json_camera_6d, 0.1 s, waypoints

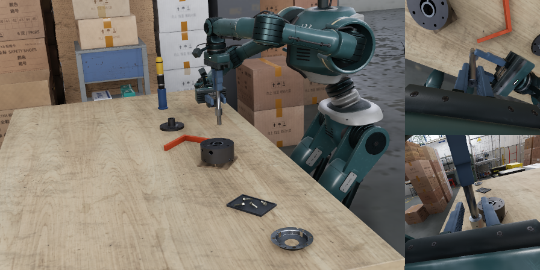R 54 -122 1872, 24 30 -92, -97 12 -21, 34. L 53 -170 1847, 5 94 32, -43 -27 86, 16. Base. Camera 660, -6 -94 -32
{"right": {"position": [0.054, -0.122, 1.872], "rotation": [-0.049, -0.948, -0.316, -0.970, 0.121, -0.213], "gripper": 0.034}, "left": {"position": [0.053, -0.170, 1.847], "rotation": [-0.902, 0.184, -0.391, -0.429, -0.272, 0.861], "gripper": 0.016}, "base": [0.000, 0.000, 0.000]}

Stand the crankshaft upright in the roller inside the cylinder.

{"right": {"position": [0.050, -0.129, 1.893], "rotation": [-0.051, -0.948, -0.314, -0.970, 0.122, -0.212], "gripper": 0.034}, "left": {"position": [0.052, -0.177, 1.827], "rotation": [-0.960, 0.137, -0.244, -0.274, -0.300, 0.914], "gripper": 0.000}, "base": [0.000, 0.000, 0.000]}
